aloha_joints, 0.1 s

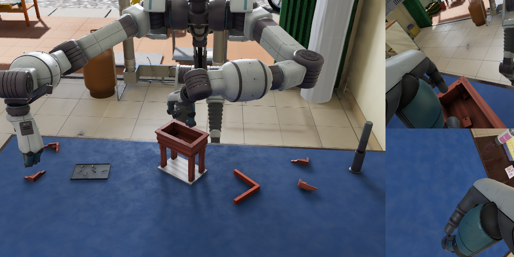R joints 105 38 -53 51 62 -92 -32, 906 -484 1032, -28 -36 -89, 76 48 -43, 0, tips 21 46 153, 25 71 155, 8 55 93. L joints 109 30 -81 95 122 -83 -68, 608 -32 1003, -9 1 -100, 68 73 -6, 33, tips 24 -23 136, 22 -97 145, 8 -55 93. Torso joints 439. Base. Camera 1868 103 1803, -83 -6 -55, -7 100 0
[1.896, 0.520, -1.419, 1.659, 2.133, -1.451, -1.179, 0.28, 0.024, -0.023, 0.136, 0.022, -0.097, 0.145, 0.008, -0.055, 0.093, 1.836, 0.667, -0.929, 0.882, 1.084, -1.610, -0.556, 0.00, 0.021, 0.046, 0.153, 0.025, 0.071, 0.155, 0.008, 0.055, 0.093, 0.439, 0.000, 0.000, 0.000]

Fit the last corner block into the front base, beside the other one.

[1.895, 0.511, -1.426, 1.651, 2.132, -1.459, -1.171, 0.19, 0.024, -0.030, 0.133, 0.024, -0.088, 0.136, 0.008, -0.054, 0.093, 1.836, 0.667, -0.929, 0.881, 1.084, -1.610, -0.557, 0.00, 0.021, 0.046, 0.153, 0.025, 0.071, 0.155, 0.008, 0.054, 0.094, 0.439, 0.000, 0.000, 0.000]
